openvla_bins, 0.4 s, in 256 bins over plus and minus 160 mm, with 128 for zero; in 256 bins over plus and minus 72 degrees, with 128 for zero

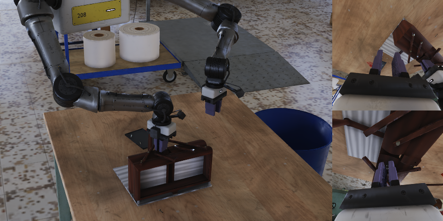R -18 131 1889, -2 88 47, 82 29 -50, 9. L 176 -3 1945, -2 88 47, -62 35 -70, 26. Base. Camera 1174, 2 -89 -46

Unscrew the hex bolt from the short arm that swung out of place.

128 129 128 127 153 141 0 128 128 128 128 128 128 70 128 128 128
